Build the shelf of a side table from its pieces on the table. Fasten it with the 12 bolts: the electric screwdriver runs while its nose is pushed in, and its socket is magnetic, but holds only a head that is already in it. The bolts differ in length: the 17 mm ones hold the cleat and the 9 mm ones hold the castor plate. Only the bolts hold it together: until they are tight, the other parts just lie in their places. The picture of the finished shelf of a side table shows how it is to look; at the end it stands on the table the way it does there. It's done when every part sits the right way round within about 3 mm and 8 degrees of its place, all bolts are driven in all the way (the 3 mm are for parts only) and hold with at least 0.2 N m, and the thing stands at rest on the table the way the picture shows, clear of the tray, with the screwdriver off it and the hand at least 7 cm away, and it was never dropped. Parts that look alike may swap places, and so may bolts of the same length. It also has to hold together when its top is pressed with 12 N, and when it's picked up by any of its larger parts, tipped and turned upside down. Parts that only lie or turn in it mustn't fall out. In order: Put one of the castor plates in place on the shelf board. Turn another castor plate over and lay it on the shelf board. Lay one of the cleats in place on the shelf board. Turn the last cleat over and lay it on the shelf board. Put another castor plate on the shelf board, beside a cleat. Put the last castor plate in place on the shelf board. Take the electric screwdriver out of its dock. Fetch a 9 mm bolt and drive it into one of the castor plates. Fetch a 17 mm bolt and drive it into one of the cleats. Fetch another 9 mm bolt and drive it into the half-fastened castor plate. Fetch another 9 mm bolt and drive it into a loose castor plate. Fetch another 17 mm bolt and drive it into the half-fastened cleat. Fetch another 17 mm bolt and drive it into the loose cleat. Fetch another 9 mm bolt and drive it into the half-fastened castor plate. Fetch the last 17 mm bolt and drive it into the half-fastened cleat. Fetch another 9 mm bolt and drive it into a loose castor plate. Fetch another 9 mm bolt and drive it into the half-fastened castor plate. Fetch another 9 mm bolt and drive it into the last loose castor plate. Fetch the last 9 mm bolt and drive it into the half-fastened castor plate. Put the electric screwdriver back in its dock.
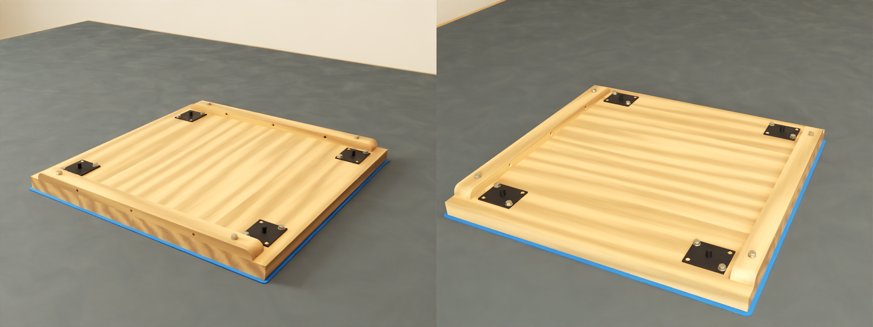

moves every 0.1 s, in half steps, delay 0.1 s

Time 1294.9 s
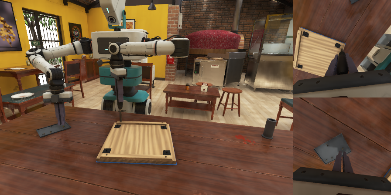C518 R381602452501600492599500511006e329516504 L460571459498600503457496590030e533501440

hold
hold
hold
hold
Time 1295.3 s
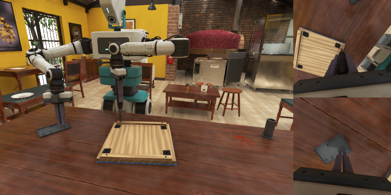C518 R381602452501600492599500511006e329516504 L460571459498600503457496590030e533501440

hold
hold
hold
hold
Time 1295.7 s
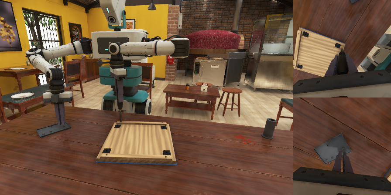C518 R381602452501600492599500511006e329516504 L460571459498600503457496590030e533501440

hold
hold
hold
hold
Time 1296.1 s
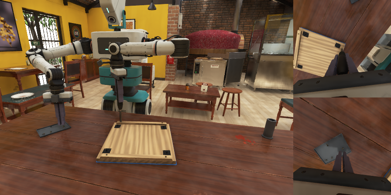C518 R381602452501600492599500511006e329516504 L460571459498600503457496590030e533501440

hold
hold
hold
hold
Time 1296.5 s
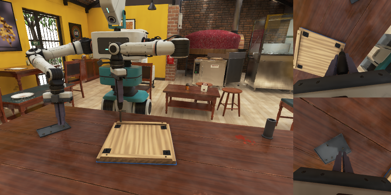C518 R381602452501600492599500511006e329516504 L460571459498600503457496590030e533501440

hold
R500504500502502502500
R500510502502504502500 L502506500
R499516504500506500500
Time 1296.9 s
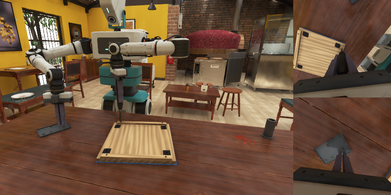C518 R381602452500600493600500510006e329516504 L460571459498600503457496590030e533501440

R499520504500508500500 L500508500
R498520502500506500500
R498516500
R500512500
